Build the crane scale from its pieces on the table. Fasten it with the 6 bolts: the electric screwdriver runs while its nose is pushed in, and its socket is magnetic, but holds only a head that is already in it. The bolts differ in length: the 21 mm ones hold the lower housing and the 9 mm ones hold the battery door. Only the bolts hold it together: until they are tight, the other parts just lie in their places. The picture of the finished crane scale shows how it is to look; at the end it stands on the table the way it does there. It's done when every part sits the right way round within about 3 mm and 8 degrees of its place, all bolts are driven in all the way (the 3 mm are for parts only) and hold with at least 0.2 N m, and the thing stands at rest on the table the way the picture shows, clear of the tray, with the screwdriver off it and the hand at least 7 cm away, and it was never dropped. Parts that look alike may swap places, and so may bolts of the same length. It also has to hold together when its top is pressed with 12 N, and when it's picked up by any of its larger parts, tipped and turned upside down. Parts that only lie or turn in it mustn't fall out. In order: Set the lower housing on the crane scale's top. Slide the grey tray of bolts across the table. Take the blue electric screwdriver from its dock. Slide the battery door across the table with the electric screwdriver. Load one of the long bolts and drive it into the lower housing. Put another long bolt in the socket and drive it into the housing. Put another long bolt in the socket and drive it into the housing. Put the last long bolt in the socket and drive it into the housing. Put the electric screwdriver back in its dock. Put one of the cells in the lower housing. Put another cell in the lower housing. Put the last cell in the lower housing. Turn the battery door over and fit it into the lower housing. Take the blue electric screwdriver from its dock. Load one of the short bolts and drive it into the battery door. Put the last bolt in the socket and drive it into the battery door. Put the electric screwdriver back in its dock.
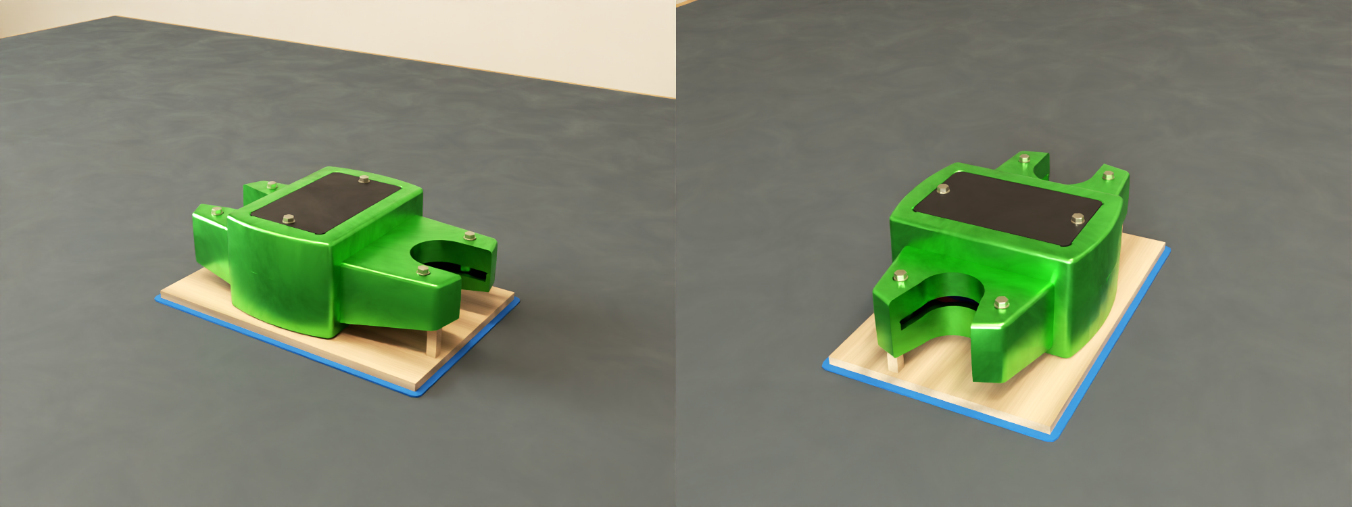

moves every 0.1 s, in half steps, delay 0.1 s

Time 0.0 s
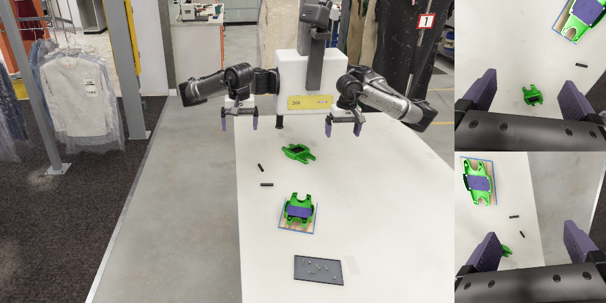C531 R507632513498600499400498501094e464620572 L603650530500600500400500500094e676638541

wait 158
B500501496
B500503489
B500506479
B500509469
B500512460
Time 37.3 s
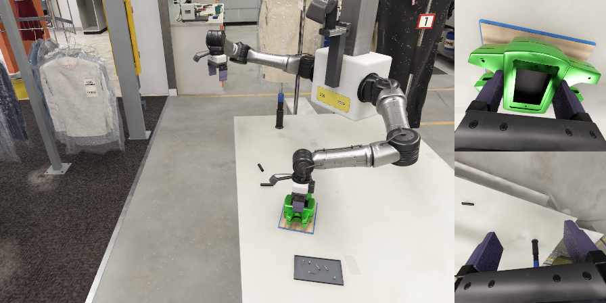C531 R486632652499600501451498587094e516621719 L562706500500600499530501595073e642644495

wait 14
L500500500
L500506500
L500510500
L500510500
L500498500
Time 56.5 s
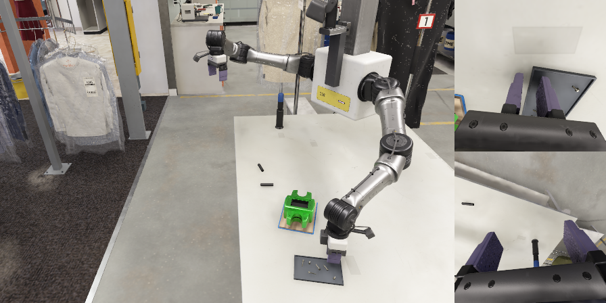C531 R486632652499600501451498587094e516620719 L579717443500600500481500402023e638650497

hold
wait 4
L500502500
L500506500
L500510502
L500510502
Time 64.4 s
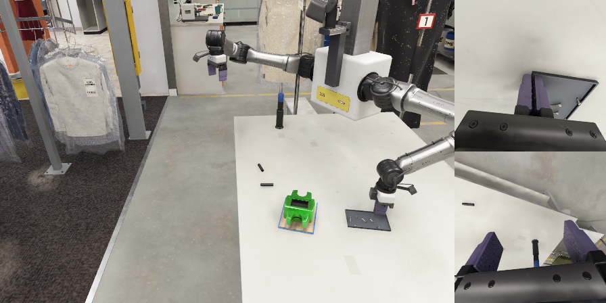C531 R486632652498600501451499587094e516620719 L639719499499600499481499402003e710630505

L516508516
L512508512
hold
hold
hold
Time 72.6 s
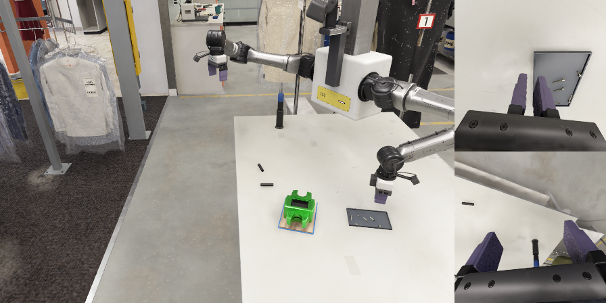C531 R487632652499600501451499587094e516620719 L637706503500600500458500409014e713627506

L454450520502570500500
L454450518500570498500
L454450518500570498500
L452450517500570500500
L454450518500568500500
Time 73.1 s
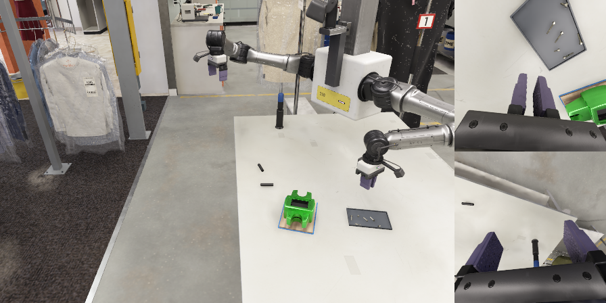C531 R486632652499600501451498587094e516620719 L624692508501600500412501452014e705631502

L454450518500568500500
L454450518500570500500
L454450516500570500500
L454450518500570500500
L452450517500570500500e438504481
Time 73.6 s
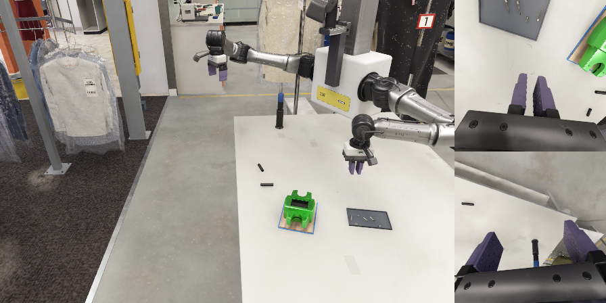C531 R486632652499600501451498587094e516620719 L612679513500600499401501514014e694635497

L452450519500568500500
L452450519498568500500
L454452518498566500500
L460458516500560500500
L474474510500538500500
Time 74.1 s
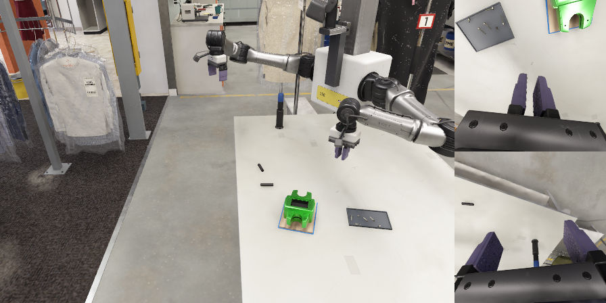C531 R486632652498600501451498587094e516620719 L599666518500600498427501569014e677636493

hold
L500500502500502500500
hold
hold
hold
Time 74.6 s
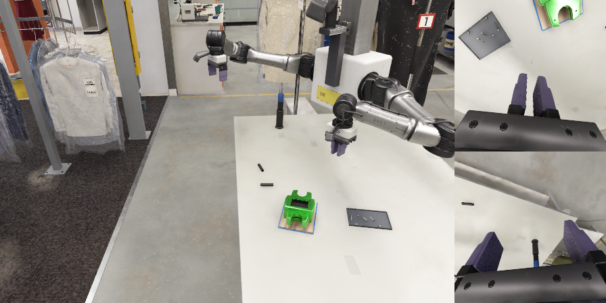C531 R486632652499600501451498587094e516620719 L597663519500600498436501577014e673636492

B501499498
B502499493
L500500500 B503499488
B504498483
B506496479
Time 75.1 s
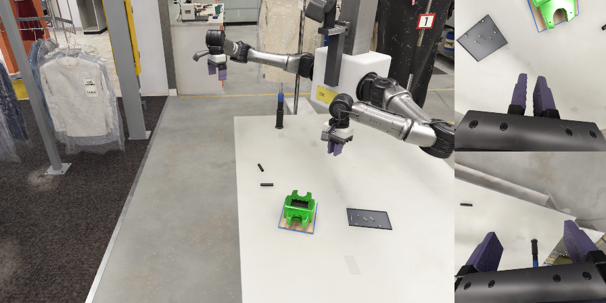C531 R486632656499600501453499588094e517620721 L594663520500600498438501578014e669636492

B507495474
B509495470
B512495465
B514494460
B516493455
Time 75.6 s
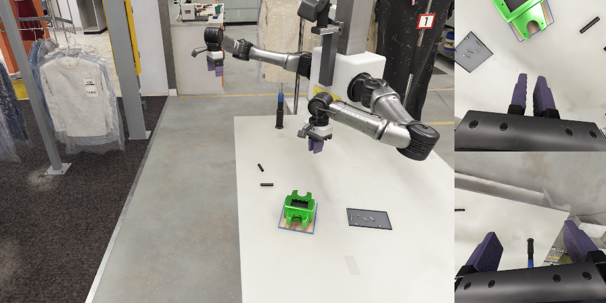C531 R483632673499600501463499593094e521620733 L575663526499600498447501585014e649636490

B519492452
B522492448
B526492444
B529492439
B533492436
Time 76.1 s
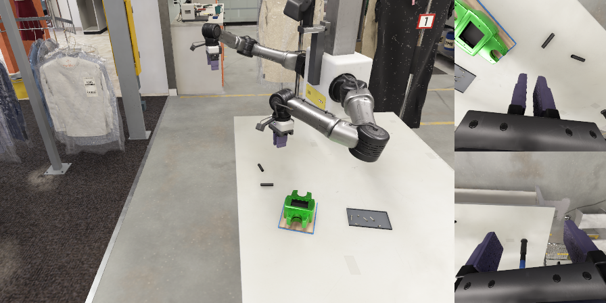C531 R480632701499600501481499598094e528620753 L543663539499600498463501593014e610636490

B537493433
B541495430
B545497426
B549499423
B552501421
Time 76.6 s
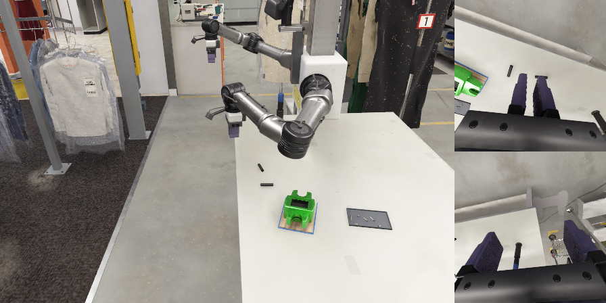C531 R478632736499600501507499600094e538620773 L498663563499600499488501599014e553636498

B555504420
B558508417
B561513415
B563517414
B564521413
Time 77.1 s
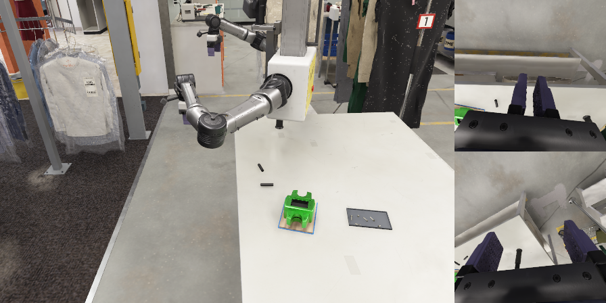C531 R481632769500600502536499593094e551620787 L449663598498600499519501598014e483636520

B564526411
B563531410
B561535410
B559539410
B556543411
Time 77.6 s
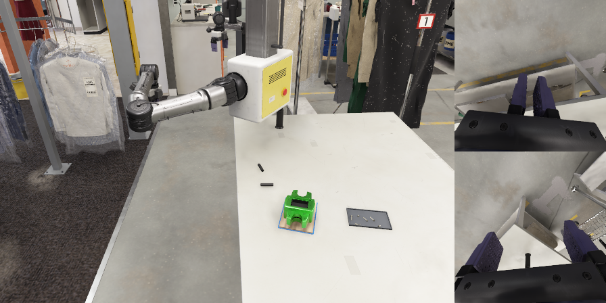C531 R490632791500600502564499577094e562620788 L404663640498600500549501587014e412636557

B553546411
B549549411
B544551412
B540552413
B535552414
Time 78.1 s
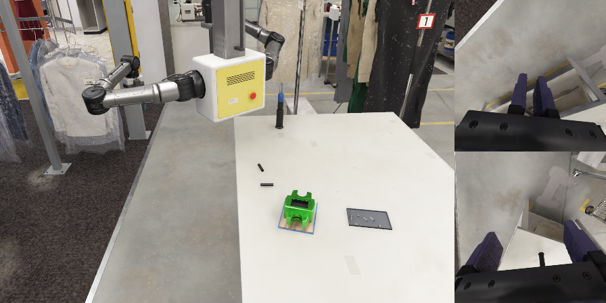C531 R504632798501600502585499552094e571620773 L374663683498600500575501567014e355636602

B530551416
B525550418
B521549420
B517547423
B513544426
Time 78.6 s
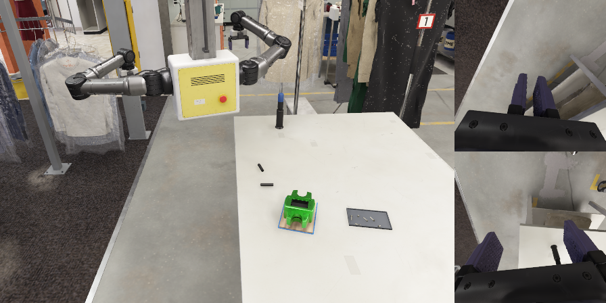C531 R520632789501600501597499524094e576620746 L362663718498600501591501541014e318636648

B509541428
B506538431
B504535435
B503531438
B501527442
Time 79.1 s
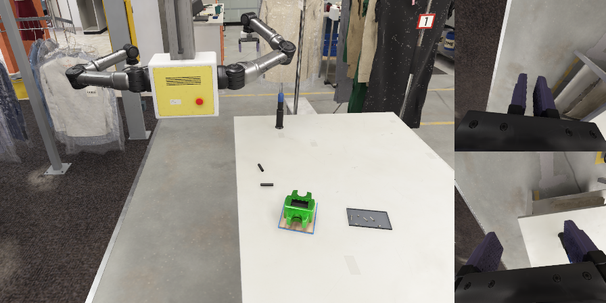C531 R534632772501600501600499499094e577620715 L363663742499600501599501517014e303636687

B499524445
B498521449
B498519454
B498516458
B498513463
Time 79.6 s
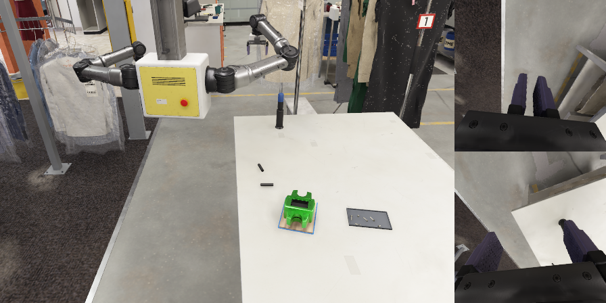C531 R545632753502600501598499480094e577620689 L372663756499600501600501498014e302636715

B498511467
B498509472
B498507476
B498505481
B499504486
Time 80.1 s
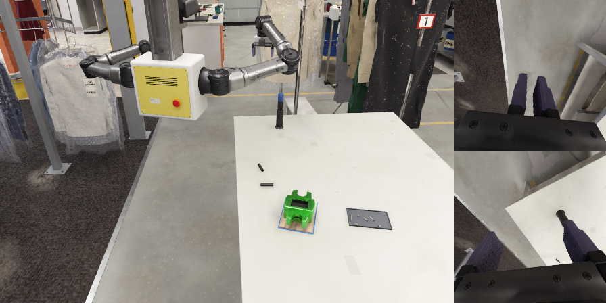C531 R552632741502600500595499469094e575620672 L379663763499600502599501487014e306636730

B500503491
hold
hold
hold
hold
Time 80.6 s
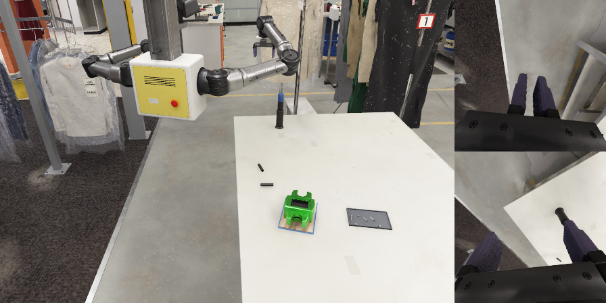C531 R553632738502600500595499467094e575620668 L381663764499600502599501485014e307636734

hold
hold
hold
hold
hold
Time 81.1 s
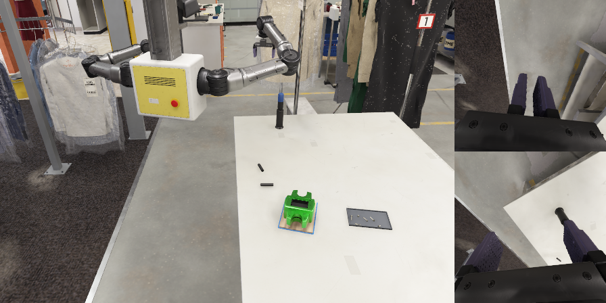C531 R553632738502600500595498467094e575620668 L381663764499600502599501485014e307636734

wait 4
R500500498500498500472
R508510482500480500500e508492474
R518522462500456500500e517484444
R525530446500442500500e521482426
R525532440500436500500
